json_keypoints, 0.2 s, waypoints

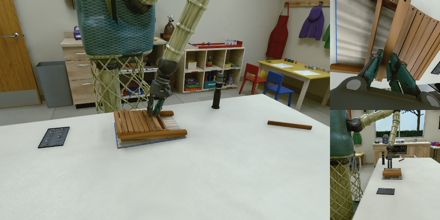R 38 -592 83, -29 1 -96, -96 1 29, 20. Base. Camera -166 -1422 517, 27 85 -45, 96 -30 2
{"arm": {"points": [73.3, -593.6, 197.6, 57.3, -592.7, 76.9, 18.7, -592.2, 88.8]}, "base": [0.0, 0.0, 0.000]}

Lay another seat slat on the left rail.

{"arm": {"points": [72.5, -592.9, 193.0, 52.5, -592.4, 73.4, 19.5, -591.9, 83.9]}}
